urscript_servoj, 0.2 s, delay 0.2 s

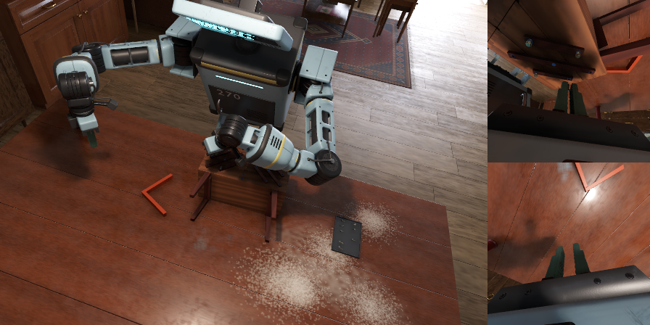R joints 115 57 -69 94 -91 108 -101, 524 -366 236, 0 0 -100, 67 74 -1, 18. L joints 97 21 -63 110 -81 92 134, 376 -12 186, -32 -38 -87, 74 -68 3, 6. Torso joints 383. Base. Camera 1159 258 1019, -67 -14 -73, -30 95 9
servoj([2.0068, 0.9981, -1.2055, 1.6489, -1.5817, 1.8828, -1.7587]) # right
rq_move(213) # right
servoj([1.7006, 0.3640, -1.1033, 1.9179, -1.4205, 1.6096, 2.3303]) # left
rq_move(241) # left
set_torso([0.383])
set_base([0.000, 0.000, 0.0000])

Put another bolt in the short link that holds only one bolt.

servoj([1.6950, 0.3603, -1.1128, 1.8987, -1.4129, 1.6189, 2.3253]) # left
rq_move(255) # left
